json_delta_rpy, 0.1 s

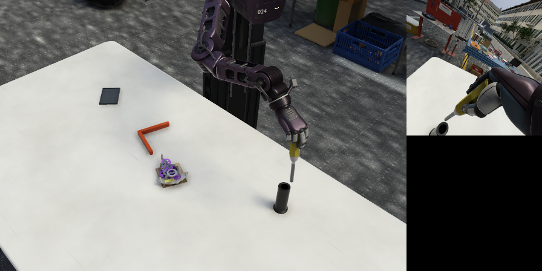R 675 -234 305, 14 16 -98, 99 5 15, 20, tips 13 14 105, 20 44 105, 4 48 106, -8 37 47, -18 35 43. Base. Camera 1399 -891 1164, -67 33 -66, 44 90 1

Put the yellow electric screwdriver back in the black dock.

{"arm": {"grip": 0.06}}
